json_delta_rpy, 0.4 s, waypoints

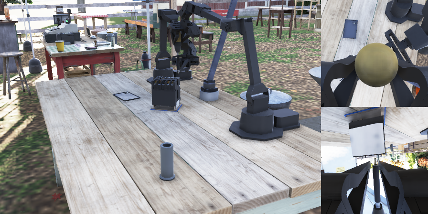R 148 -53 163, 70 65 -29, -67 74 4, 15. L 162 -46 300, 9 -47 -88, -98 -18 0, 35. Camera 897 1484 525, -36 -88 -31, -92 39 -2

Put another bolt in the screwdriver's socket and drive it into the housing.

{"right": {"position": {"x": 30.3, "y": -30.0, "z": -5.4}, "rotation": {"roll": 4.0, "pitch": 11.0, "yaw": -12.9}, "grip": 0.27}, "left": {"position": {"x": 20.8, "y": 7.4, "z": 14.7}, "rotation": {"roll": -1.9, "pitch": -0.1, "yaw": 2.8}, "grip": 0.38}}
